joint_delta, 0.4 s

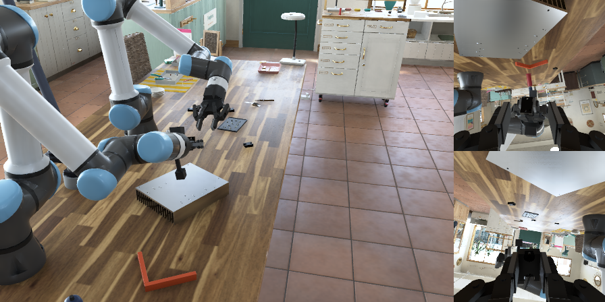R joints 4 3 135 149 24 92, 435 -37 217, 2 91 -42, -98 -6 -16, 24. L joints -7 -6 131 114 30 -112, 447 122 222, 0 -88 -48, 99 -7 14, 44. Camera 802 -1122 781, -20 87 -46, 97 22 0

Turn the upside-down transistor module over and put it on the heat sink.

R545501447464629280490 L441503453462698319500
